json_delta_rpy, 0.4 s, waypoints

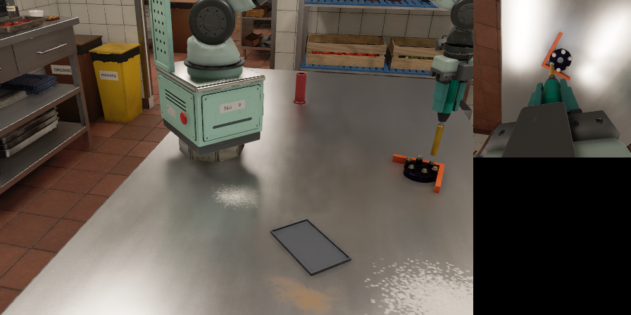R 422 -446 951, 0 0 -100, -95 32 0, 33. Camera -540 -1012 1318, 47 76 -46, 85 -53 0

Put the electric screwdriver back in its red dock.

{"arm": {"position": {"x": 0.0, "y": -0.3, "z": 4.3}, "grip": 0.24}}
